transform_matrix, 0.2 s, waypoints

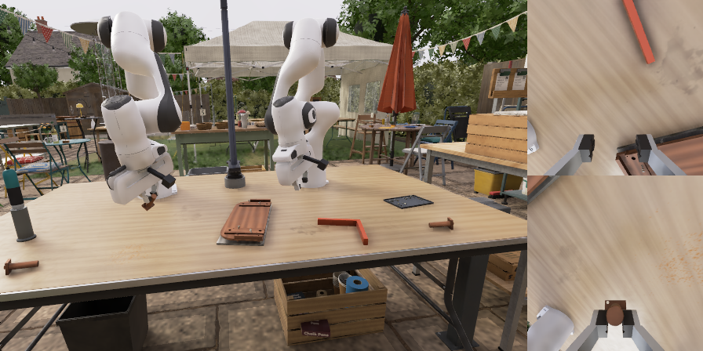R 488 -264 130, -26 10 -96, 79 -55 -27, 14. L 422 213 119, -7 23 -97, 71 -67 -21, 44. Camera 1301 -38 380, -96 13 -25, 14 99 -3
right matrix: 0.552 0.793 -0.259 0.488 0.832 -0.546 0.100 -0.264 -0.062 -0.270 -0.961 0.130; gripper: 0.014
left matrix: 0.697 0.713 -0.072 0.422 0.708 -0.668 0.230 0.213 0.116 -0.212 -0.970 0.119; gripper: 0.044

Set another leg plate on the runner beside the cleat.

right matrix: 0.499 0.857 -0.130 0.502 0.847 -0.451 0.280 -0.213 0.181 -0.250 -0.951 0.134; gripper: 0.000
left matrix: 0.584 0.811 0.044 0.447 0.731 -0.549 0.406 0.260 0.353 -0.205 -0.913 0.119
